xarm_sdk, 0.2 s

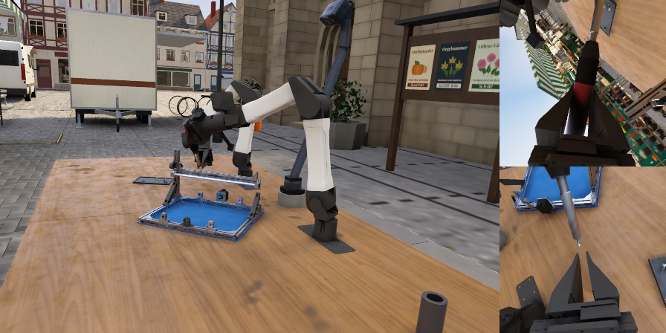R 266 -273 92, 22 67 -71, 90 -41 -11, 13. L 330 -167 219, 55 -80 -24, 54 56 -62, 31. Camera 655 1112 408, -39 -90 -21, -92 39 5
right.set_servo_cartesian([266.2, -272.7, 92.2, -171.4, -43.9, 59.5])
right.set_gripper_position(152)
left.set_servo_cartesian([329.5, -166.6, 219.0, -110.9, 48.1, -161.4])
left.set_gripper_position(351)

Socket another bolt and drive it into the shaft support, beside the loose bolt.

right.set_servo_cartesian([267.9, -272.6, 92.8, -172.2, -43.8, 60.4])
left.set_servo_cartesian([338.3, -150.0, 237.3, -109.7, 49.4, -160.2])
left.set_gripper_position(238)
